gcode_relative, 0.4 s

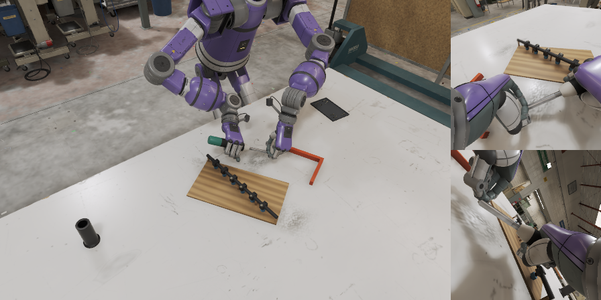R 495 -361 785, 33 -49 -81, 87 -18 46, 0, tips 35 64 103, 20 37 68, 6 36 68, -9 34 62. L 528 -218 784, -38 -27 -88, -89 36 27, 0, tips 17 -40 107, 19 -53 107, 7 -45 63, -10 -43 56. Base. Camera 1149 -800 1596, -61 39 -69, 53 85 1

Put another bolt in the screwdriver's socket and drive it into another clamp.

T2 G91 G1 X-1.9 Y-3.5 Z2.0
